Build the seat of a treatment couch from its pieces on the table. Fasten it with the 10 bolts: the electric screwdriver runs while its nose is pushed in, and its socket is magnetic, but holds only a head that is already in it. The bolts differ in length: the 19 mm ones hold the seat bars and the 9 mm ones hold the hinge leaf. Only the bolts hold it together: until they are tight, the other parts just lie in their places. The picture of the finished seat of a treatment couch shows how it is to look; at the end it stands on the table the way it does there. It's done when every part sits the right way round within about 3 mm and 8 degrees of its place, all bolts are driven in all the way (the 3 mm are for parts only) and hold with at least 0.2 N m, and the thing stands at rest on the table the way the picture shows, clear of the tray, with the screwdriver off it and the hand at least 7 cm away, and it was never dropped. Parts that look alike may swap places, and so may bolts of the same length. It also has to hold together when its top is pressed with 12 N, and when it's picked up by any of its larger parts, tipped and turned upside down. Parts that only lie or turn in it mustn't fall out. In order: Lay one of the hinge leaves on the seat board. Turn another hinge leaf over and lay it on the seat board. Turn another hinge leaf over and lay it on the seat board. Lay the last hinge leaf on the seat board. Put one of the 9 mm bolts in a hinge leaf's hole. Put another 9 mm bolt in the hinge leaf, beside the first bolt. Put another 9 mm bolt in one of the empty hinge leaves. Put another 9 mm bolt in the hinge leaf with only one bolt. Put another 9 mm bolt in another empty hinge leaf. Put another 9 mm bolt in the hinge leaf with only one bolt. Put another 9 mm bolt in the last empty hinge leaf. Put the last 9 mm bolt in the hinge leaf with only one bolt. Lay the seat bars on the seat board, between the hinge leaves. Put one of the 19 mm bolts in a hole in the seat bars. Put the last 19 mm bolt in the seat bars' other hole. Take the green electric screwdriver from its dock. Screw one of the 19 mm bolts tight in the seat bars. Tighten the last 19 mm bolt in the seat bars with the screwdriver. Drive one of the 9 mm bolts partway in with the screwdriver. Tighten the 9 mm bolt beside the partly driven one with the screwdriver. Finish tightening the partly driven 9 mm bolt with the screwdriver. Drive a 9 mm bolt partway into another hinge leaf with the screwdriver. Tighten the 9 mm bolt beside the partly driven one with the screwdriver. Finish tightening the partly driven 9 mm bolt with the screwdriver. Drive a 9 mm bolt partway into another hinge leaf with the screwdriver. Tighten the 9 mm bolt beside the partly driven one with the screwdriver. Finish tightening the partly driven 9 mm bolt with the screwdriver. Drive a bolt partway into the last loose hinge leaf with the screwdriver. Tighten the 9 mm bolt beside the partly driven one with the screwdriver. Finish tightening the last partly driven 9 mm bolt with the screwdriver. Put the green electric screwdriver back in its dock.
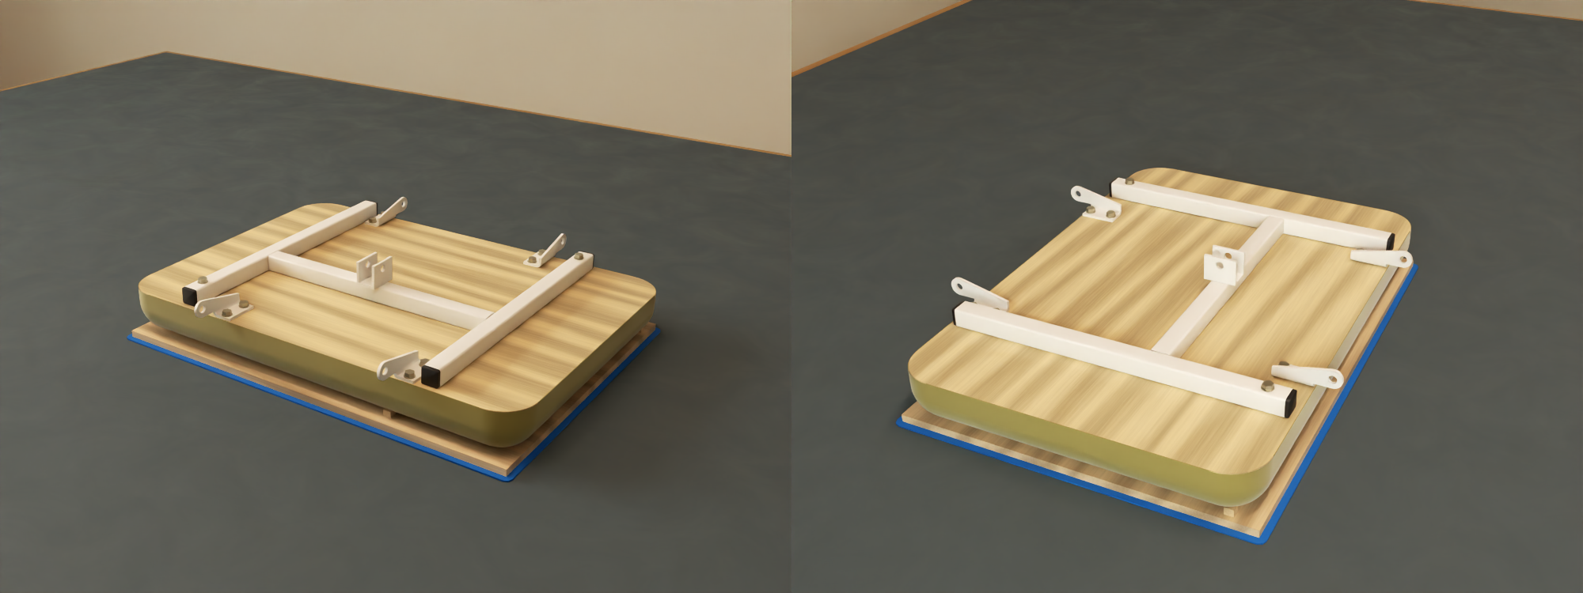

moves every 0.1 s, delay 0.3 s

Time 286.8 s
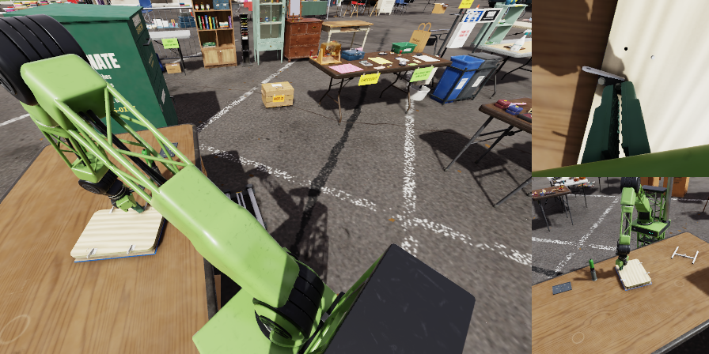C545 R360691385516598513561501421006e397527352

hold
hold
hold
hold
